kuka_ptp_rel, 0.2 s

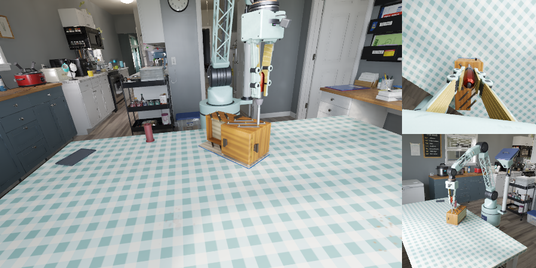R joints -2 17 112 0 51 152, 657 26 293, 0 1 -100, 50 -87 -1, 27. Torso joints 11. Base. Camera 1327 -249 430, -92 7 -39, 10 99 -6

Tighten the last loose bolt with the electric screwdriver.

GRIP(0.5)
